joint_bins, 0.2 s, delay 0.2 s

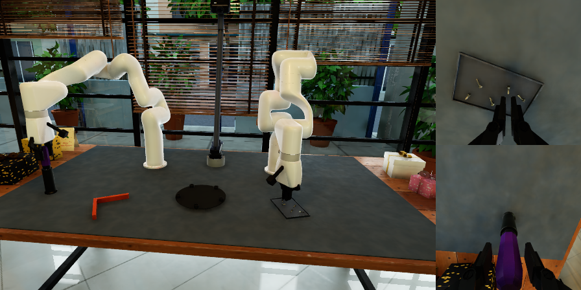R joints 72 -24 -107 114 -27 61 -119, 430 -666 178, 0 0 -100, 100 10 0, 52. L joints -26 0 27 151 -3 30 -47, 416 326 50, -2 2 -100, -77 -64 0, 8. Camera 1378 136 528, -95 -9 -29, -10 100 2

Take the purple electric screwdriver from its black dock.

129 127 127 128 127 128 128 148 128 128 128 128 128 128 128 25
